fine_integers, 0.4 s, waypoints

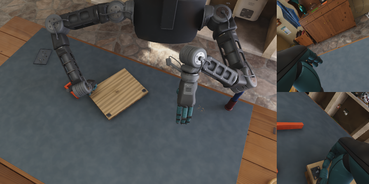R 246 -425 38, -1 0 -100, -100 5 1, 0, tips 18 39 103, 19 55 103, 6 44 71, -10 40 63. L 517 73 415, 0 0 -100, -100 0 0, 96, tips 15 12 123, 21 -106 124, 4 -106 125, -13 -107 122. Base. Camera 944 -47 1172, -54 -6 -84, -11 99 0
24600,-42491,3755,21596,-22769,-158,0,1817,3914,10253,1943,5475,10284,612,4369,7145,-968,4047,6326,51684,7322,41550,-22226,22191,20,9600,1511,1199,12309,2108,-10567,12423,400,-10621,12529,-1252,-10689,12155,0,0,0

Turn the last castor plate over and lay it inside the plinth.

24653,-41645,5192,21607,-22796,-145,671,1717,3114,10653,1743,6275,10784,612,4369,7345,-968,4047,6626,51685,7324,41557,-22225,22189,21,9600,1511,1199,12309,2108,-10567,12423,400,-10621,12529,-1252,-10689,12155,-17,-2,3
